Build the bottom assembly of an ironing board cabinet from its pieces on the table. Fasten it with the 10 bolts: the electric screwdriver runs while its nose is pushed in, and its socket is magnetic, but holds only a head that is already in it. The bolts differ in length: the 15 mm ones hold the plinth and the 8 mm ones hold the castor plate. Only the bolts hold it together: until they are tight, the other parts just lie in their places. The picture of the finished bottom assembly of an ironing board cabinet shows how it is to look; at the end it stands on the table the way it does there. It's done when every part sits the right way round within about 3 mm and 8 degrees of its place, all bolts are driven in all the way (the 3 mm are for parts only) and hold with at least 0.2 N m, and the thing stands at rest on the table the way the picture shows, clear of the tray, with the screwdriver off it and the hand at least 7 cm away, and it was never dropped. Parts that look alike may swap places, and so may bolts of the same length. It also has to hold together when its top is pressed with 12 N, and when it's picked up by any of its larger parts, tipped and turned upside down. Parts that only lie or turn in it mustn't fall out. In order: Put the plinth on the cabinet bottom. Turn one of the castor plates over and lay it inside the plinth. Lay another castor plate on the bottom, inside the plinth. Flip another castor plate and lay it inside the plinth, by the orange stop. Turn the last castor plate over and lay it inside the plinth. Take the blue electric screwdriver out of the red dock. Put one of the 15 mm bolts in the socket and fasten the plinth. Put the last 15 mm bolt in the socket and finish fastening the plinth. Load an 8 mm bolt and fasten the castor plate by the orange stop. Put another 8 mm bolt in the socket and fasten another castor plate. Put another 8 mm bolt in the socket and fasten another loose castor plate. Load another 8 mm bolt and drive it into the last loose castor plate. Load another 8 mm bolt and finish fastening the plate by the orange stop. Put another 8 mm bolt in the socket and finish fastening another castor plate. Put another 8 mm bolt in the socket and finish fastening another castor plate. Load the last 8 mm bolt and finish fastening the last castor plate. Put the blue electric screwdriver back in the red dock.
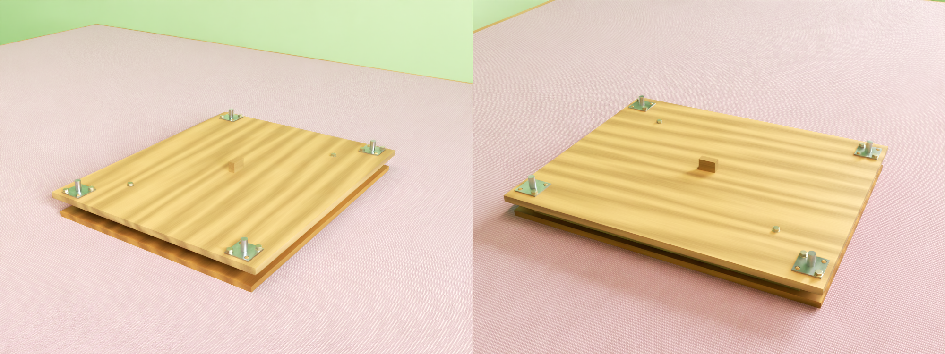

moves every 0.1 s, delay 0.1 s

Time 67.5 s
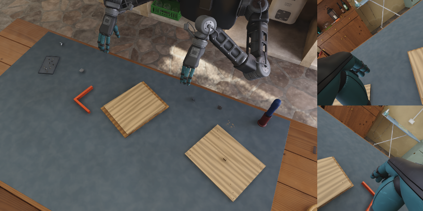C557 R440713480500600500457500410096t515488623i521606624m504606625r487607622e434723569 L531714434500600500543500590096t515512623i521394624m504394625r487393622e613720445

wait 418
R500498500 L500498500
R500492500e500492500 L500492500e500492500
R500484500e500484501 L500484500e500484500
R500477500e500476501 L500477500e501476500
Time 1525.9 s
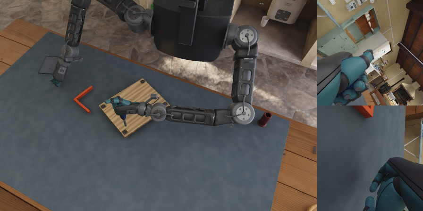C557 R344783479434573520491519402003t517534606i518561608m507544574r490540566e410675543 L445717405430492571571507570000t555400578i522467563m505470562r489471561e586727387

R487502517487529493500
R487501518487529493500
R488501518487530494500
R489501519487530494500
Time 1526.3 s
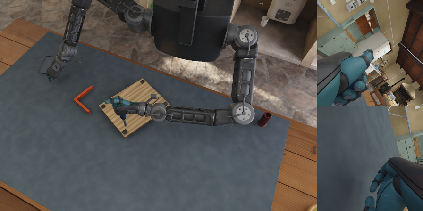C557 R339785487453583529452504412003t517534606i518561608m507544574r490540566e410677544 L445717405430492571571507570000t555400578i522467563m505470562r489471561e586727387

R488501519487529495500
R488502520487529496500
R488502520487530496500
R488502520487530496500
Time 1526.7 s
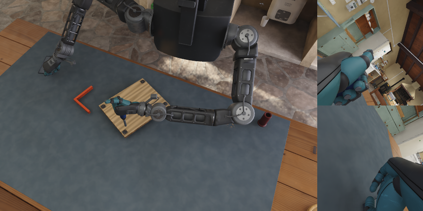C557 R335786495473592528420495440003t517534606i518561608m507544574r490540566e412680546 L445717405430492571571507570000t555400578i522467563m505470562r489471561e586727387

R488502520487530497500
R488502522487530497500
R489502523487529497500e504510504
R490502523488529498500 Le500499501
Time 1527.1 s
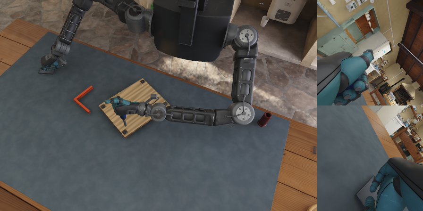C557 R331787503489598518402492481003t517534606i518561608m507544574r490540566e412683547 L445717405430492571571507570000t555400578i522467563m505470562r489471561e586727387

R490502523488529498500e503511504
R491500518489525499500
R494502513492518499500
R498500507496510500500
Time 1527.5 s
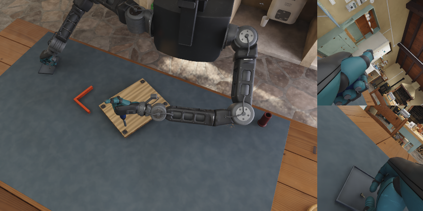C557 R327788512496600504403496523003t517534606i518561608m507544574r490540566e413687548 L445718405430492571571507570000t555400578i522467563m505470562r489471561e586728387

R499500503499504500500
hold
hold
hold
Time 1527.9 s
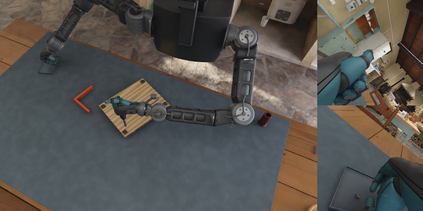C557 R327788513497600500405497532003t517534606i518561608m507544574r490540566e414688548 L445717405430492571571508570000t555400578i522467563m505470562r489471561e586728387

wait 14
R499502498
R498506495500499500500
R498509492500498500500
R498510493500498500500
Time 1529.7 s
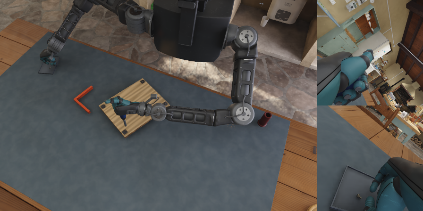C557 R326789513497600501405497531003t517534606i518561608m507544574r490540566e413688547 L445717405430492571571507570000t555400578i522467563m505470562r489471561e586728387

R498509496500498500500
R499507498
R500505499
hold
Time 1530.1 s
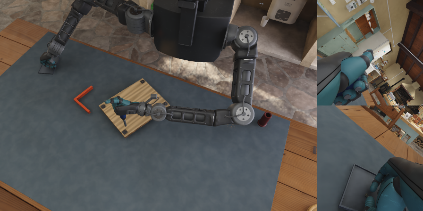C557 R326793510497600500404497528003t517534606i518561608m507544574r490540566e411689545 L445717405430492571571507570000t555400578i522467563m505470562r489471561e586728387

hold
hold
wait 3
R499500500
hold
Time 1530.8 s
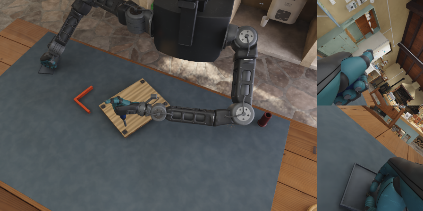C557 R326793510497600500404497528003t517534606i518561608m507544574r490540566e410690545 L445717405430492571571507570000t555400578i522467563m505470562r489471561e586728387

R500501500
hold
hold
hold
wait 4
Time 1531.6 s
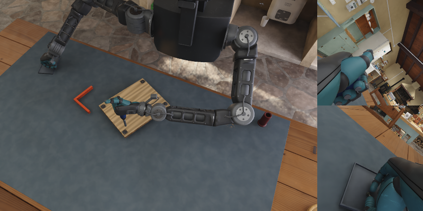C557 R326794511497600500404497528003t517534606i518561608m507544574r490540566e410690545 L445717405430492571571507570000t555400578i522467563m505470562r489471561e586728387

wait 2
Re491486490
R500501500
R499501499
Rt500504500i500495500
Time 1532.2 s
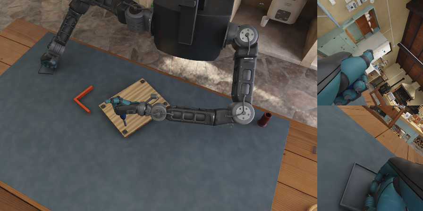C557 R326794511497600500404497528003t517534606i518561608m507544574r490540566e408686542 L445717405430492571571507570000t555400578i522467563m505470562r489471561e586727388

Rt500504501
Ri501495500
Ri501495500
Rt500502500i500495500
